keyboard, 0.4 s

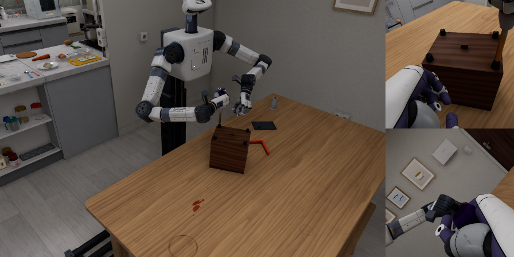R 164 696 1500, -1 -3 100, 99 -12 1, 0, tips 35 64 102, 20 38 68, 6 36 68, -9 32 64, -21 30 62. L 265 860 1535, -48 87 -14, -28 0 96, 4, tips 18 -33 107, 18 -61 108, 6 -43 74, -10 -40 66, -21 -39 60. Base. Camera 1065, 1 53 85, 100 -2 0

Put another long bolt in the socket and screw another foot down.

R> f2 w1 thumb 0 1 0 L> x1
